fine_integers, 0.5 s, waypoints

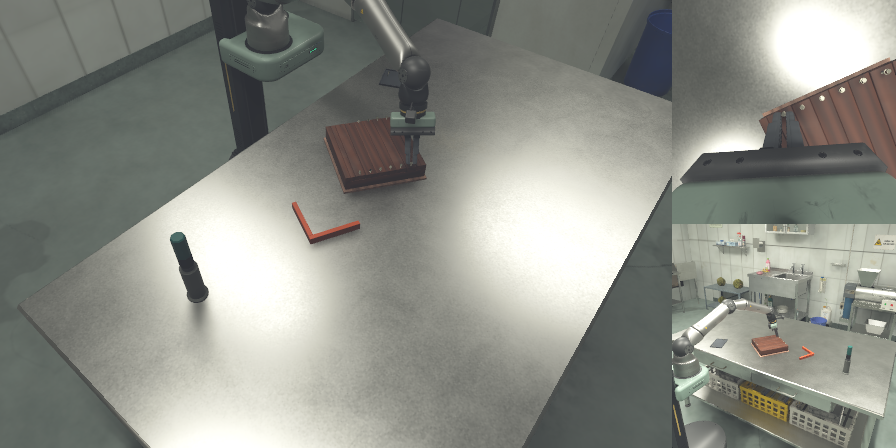R 768 -196 66, 23 -20 -95, -82 -57 -8, 6. Base. Camera 1252 -1091 933, -42 51 -75, 77 64 0
76775,-19607,6585,26836,-14279,4645,631,0,0,0

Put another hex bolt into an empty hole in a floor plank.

76651,-19448,6782,26855,-14116,4590,1131,0,1,0
